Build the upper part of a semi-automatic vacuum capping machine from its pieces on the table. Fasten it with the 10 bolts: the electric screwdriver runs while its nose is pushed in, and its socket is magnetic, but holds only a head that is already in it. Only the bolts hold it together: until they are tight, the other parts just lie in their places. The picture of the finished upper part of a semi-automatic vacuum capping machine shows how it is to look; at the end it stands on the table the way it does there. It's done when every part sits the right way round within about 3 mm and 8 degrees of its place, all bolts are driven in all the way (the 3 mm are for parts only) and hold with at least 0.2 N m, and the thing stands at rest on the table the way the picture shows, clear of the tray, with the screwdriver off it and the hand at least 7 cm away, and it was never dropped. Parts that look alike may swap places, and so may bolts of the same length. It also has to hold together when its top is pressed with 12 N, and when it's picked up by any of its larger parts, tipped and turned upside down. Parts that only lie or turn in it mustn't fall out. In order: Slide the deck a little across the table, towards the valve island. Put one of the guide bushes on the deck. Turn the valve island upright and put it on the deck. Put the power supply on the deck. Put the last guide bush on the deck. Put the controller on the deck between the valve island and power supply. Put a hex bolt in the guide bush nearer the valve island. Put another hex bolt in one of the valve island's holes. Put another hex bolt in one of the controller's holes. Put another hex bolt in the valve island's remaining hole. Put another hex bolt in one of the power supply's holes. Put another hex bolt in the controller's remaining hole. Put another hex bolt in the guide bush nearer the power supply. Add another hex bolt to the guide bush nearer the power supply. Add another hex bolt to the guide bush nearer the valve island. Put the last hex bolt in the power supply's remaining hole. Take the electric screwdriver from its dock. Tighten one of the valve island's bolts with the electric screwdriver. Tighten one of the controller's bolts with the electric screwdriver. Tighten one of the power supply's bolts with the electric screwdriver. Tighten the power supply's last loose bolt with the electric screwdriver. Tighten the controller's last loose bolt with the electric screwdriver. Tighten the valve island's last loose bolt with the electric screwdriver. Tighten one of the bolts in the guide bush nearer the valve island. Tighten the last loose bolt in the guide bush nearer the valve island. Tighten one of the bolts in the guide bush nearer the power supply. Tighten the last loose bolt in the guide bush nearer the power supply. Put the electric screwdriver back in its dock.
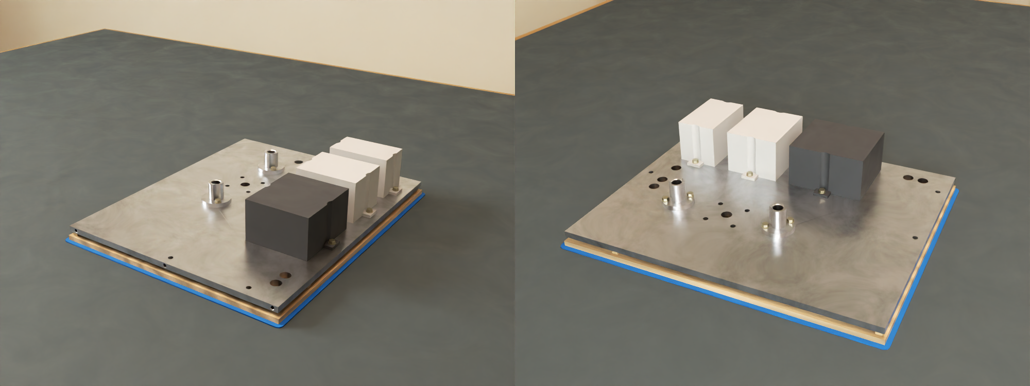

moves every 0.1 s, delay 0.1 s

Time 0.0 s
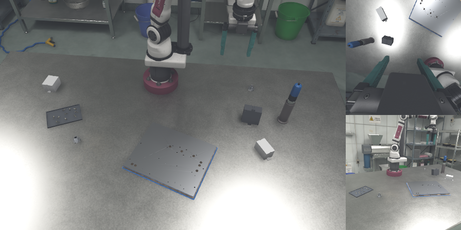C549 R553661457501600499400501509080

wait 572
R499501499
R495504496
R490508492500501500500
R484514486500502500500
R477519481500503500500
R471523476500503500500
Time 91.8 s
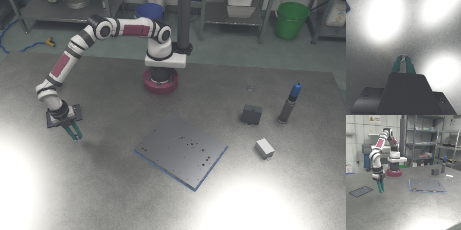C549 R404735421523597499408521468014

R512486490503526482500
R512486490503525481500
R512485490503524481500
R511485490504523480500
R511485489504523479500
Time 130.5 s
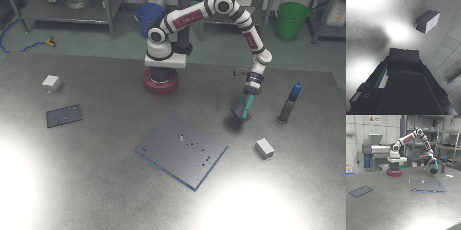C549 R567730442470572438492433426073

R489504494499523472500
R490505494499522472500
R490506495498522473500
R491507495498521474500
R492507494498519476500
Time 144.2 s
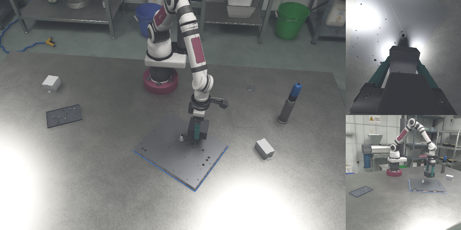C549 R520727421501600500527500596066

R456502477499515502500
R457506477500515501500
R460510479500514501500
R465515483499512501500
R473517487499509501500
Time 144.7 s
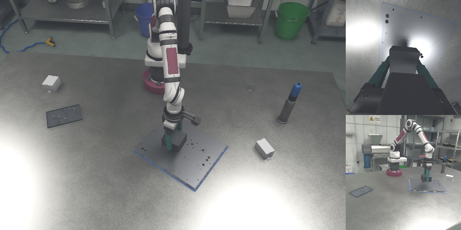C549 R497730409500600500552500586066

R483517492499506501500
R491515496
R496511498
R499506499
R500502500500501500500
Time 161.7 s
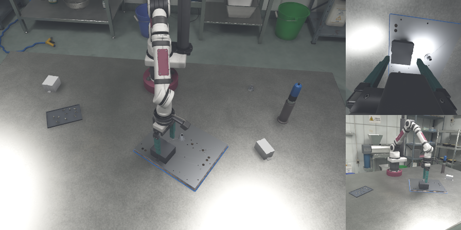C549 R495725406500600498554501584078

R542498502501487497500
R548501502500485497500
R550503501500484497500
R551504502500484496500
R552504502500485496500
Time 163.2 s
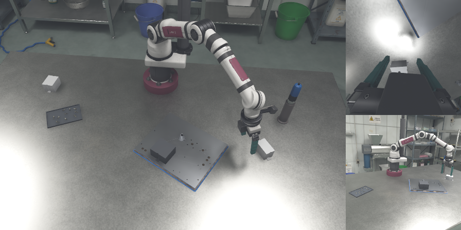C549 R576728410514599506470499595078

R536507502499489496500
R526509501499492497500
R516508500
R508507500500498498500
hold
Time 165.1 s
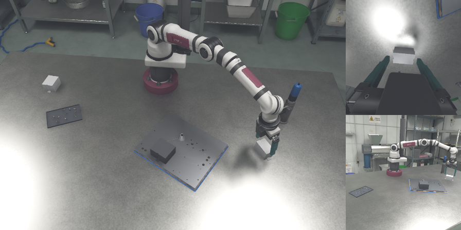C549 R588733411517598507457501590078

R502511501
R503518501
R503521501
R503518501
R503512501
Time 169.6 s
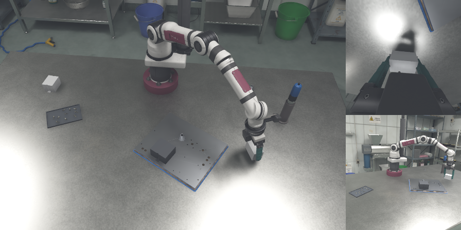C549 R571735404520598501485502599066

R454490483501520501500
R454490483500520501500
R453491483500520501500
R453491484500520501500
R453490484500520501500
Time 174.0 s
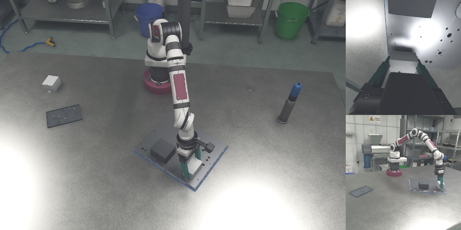C549 R519738385515598488558501581066

hold
hold
hold
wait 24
R500501500
R500501501
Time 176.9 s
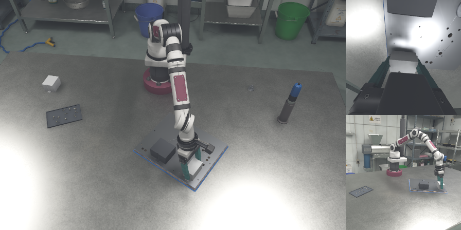C549 R519739385515598489558500581066

R500501501
R500501500
R500502500
hold
R500501500
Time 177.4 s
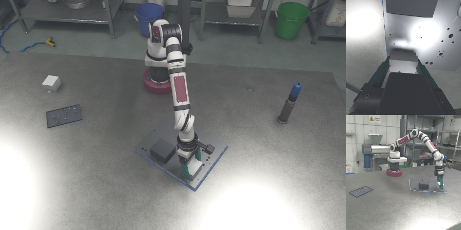C549 R519739385515598488558501581066

R500501500500500500514
R500501500500500500512
hold
R500500500
hold
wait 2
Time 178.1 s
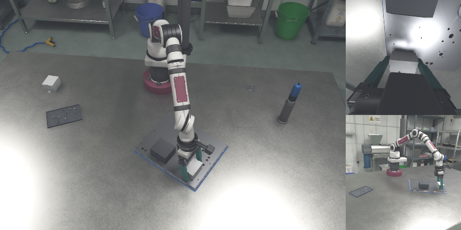C549 R519740385515598489558501581078

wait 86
R500498500
R500495500
R500489500
R500481500
R500476501
R501475501500499500500
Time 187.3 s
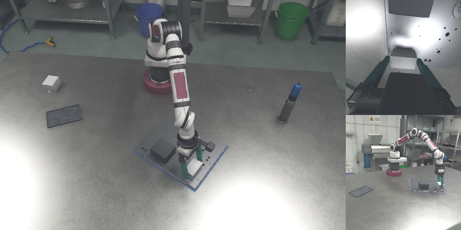C549 R519733385515598488558501581078

R504478504500498500500
R506484508500496500500
R508490512500494501500
R512497519500491501500
R516501525500488501500
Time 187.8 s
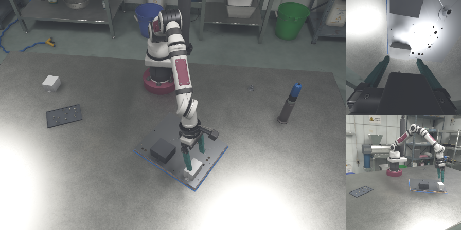C549 R522724389515598489552502585078

R520502530500484502500
R523502535500481502500
R527502540500479502500
R529502543500478502496
R529503544500478502500
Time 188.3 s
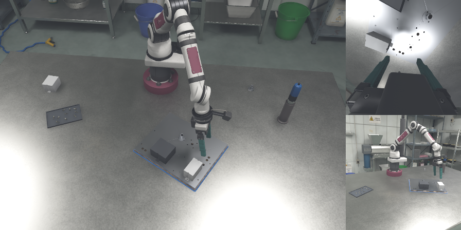C549 R534725409514599492521505598078

R529504544500478502490
R529505544500478502500
R529505544500477502493
R530505543500477502500
R530505543500477502493
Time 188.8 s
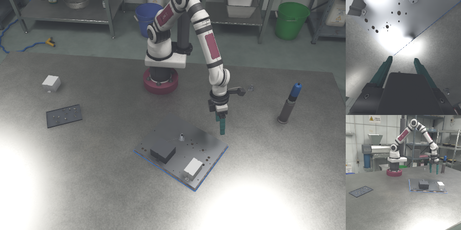C549 R549728433512599495478507597061

R530504544501477502500
R530503545501478502494
R530502545500478502500
R529501544500477501493
R528502543501477501500
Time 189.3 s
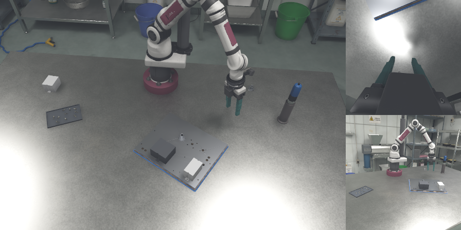C549 R565729457508600498440507579042

R529504543501477502495
R529505543500477502500
R529505544500478502500
R529504544500478501500
R528505544500478501500
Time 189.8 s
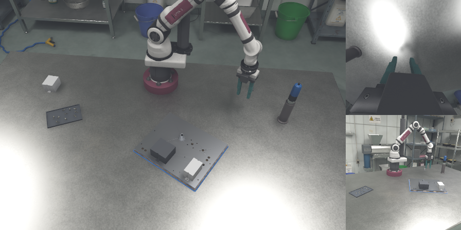C549 R581732483503600499410503543036

R528505542500478502500
R525506538501480501503
R519509529501485500500
R514510520501490500500
R508508511501495500496
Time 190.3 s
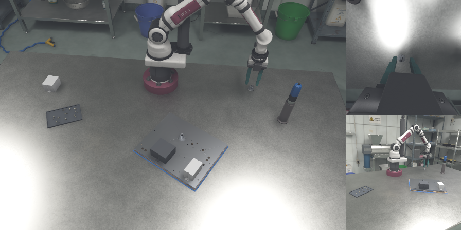C549 R592735500501600499401501514039

R504505505500498500500
hold
R500501500
hold
hold
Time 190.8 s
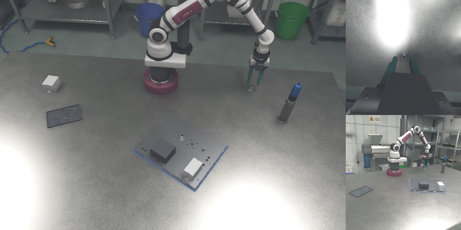C549 R593737502500600499401500511034

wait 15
R500501500
R499505499
R498510499
R499513500
R499514500
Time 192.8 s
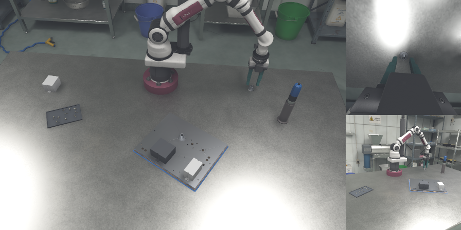C549 R592740502500600499401500511034

R500510500
R500505500
hold
hold
R500500500500500500466
hold
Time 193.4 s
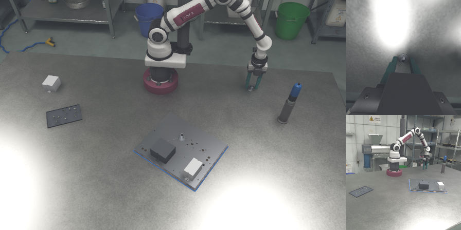C549 R592744502500600499401500511034

hold
hold
hold
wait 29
R500498499
R500495499500499500500
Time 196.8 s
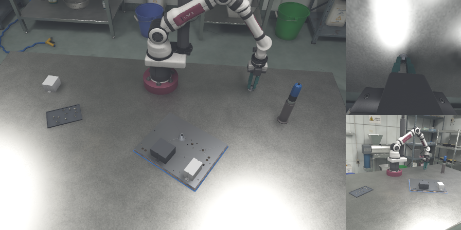C549 R592744502500600499401500511014

R499490497498498502500
R498485495495496505500
R496480492492493509500
R496475488488491512500
R495473485485489514500
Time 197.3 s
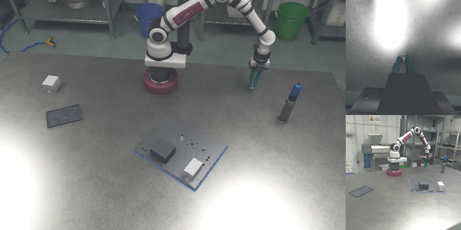C549 R591736499492599490400492503014

R494471483484488515500
R495470483483487516500
R495470482483487517500
R495470482483487517500
R495470483483487517500
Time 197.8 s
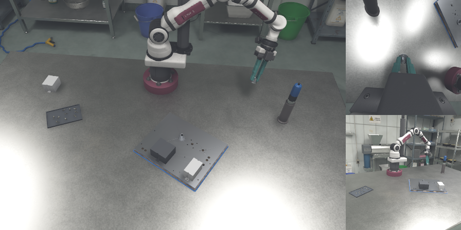C549 R588719489472586457408463487014

R496469483482487517500
R497468484482487516500
R497468484482487516500
R498469484483487516500
R499473486485489515500
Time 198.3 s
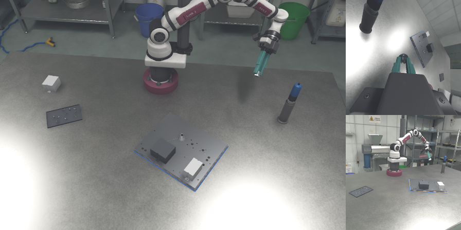C549 R587700479465554423429431483014

R499477488487491513500
R500483491490493509500
R500490495494495506500
R500496498497498503500
hold
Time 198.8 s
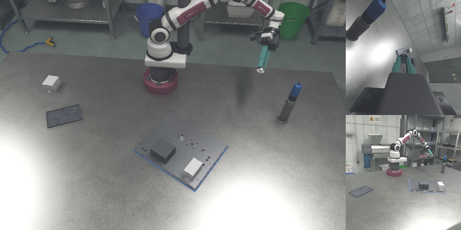C549 R587692475468537413442420487014

R500500500
hold
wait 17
R498501498500501499500
R495503495500504497500
R488507489501509493500
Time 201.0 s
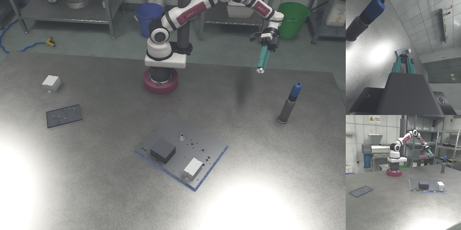C549 R586692474466537413440421489014

R482510483502514489500
R477514477502518486500
R473517472503522484500
R470519471503524482500
R470520470503525480500
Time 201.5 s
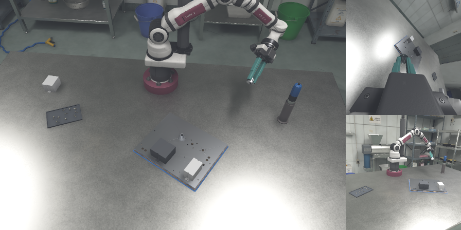C549 R573701461451552431421440511014

R470520470503525480500
R471518471503525480500
R471518470503525481500
R470518469503525481500
R472518469502524480500
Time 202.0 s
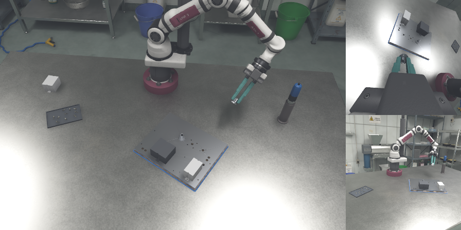C549 R556712444448576461419469549014

R473519469502524480500
R474518469502525481500
R474517469502525481500
R474517469502524480500
R474517469502524480500
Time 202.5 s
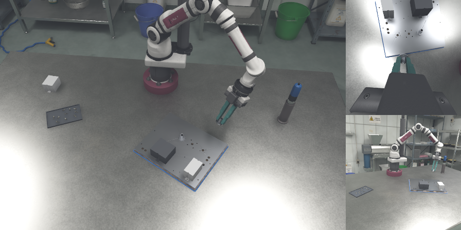C549 R542723427467594486444492583014

R475516470502524481500
R477515470502523483500
R480516474501519485500
R484517479501515488500
R489517486500509492500
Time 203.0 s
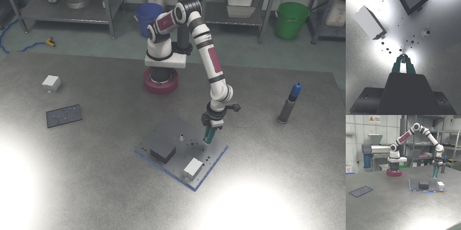C549 R530733411496600499482500598014

R494516493500505496500
R498513498
R500509499
R500505500
R500502500
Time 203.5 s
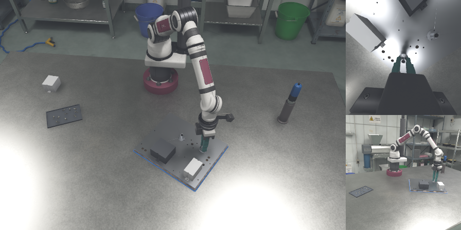C549 R529738410498600499485500599014

hold
R500500500500500499500
hold
hold
hold
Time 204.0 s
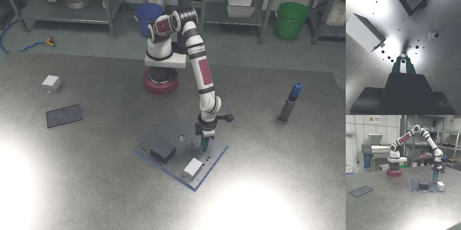C549 R529738410499600499485501599014

hold
hold
hold
hold
hold
hold
hold
hold
hold
hold
hold
hold
hold
hold
hold
hold
hold
hold
hold
hold
hold
hold
hold
hold
hold
hold
R500501500
R500503500501500500500
hold
R500501500
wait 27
R500501501
R500502501
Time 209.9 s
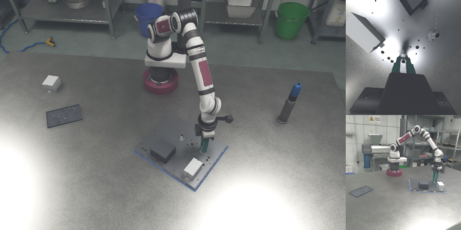C549 R529739410499600500485500599014

R500503500
hold
R500502500
hold
R500502500
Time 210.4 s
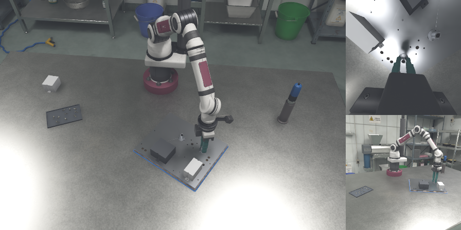C549 R529740410499600500484500599014

R500502500500500500514
hold
hold
hold
hold
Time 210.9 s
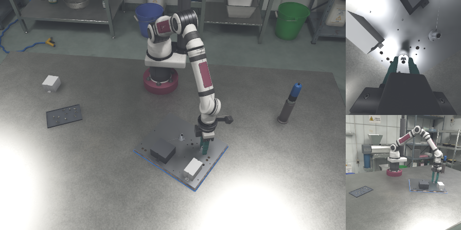C549 R529740410499600500484500599028

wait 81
R500497500
R500494500
R500489500
R499483501
R494480503
R487481507500501500500
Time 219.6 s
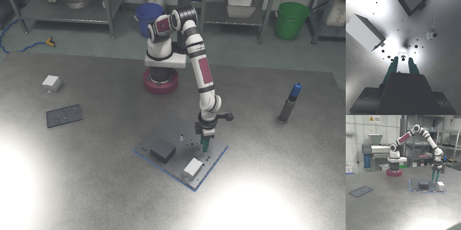C549 R529734411499600500485500599028

R477484513
R467489519501502500500
R460494522501503501500
R458497522500503501500
R456498523500502501500
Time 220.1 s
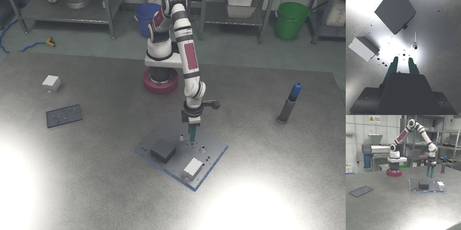C549 R513728419500600499488501599028

R455497525501502501504
R455498525501503501500
R455499525501503501505
R455499525501503501500
R454498526501502502505
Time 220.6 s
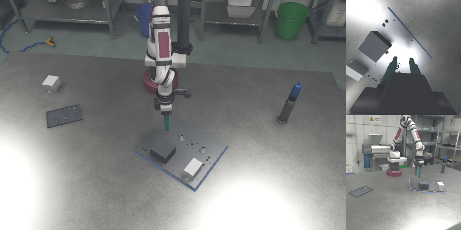C549 R488726432500600499493501600033

R454498526501502502500
R455499525501503501505
R455500525501503501500
R454500526501502502506
R454500526501502502500
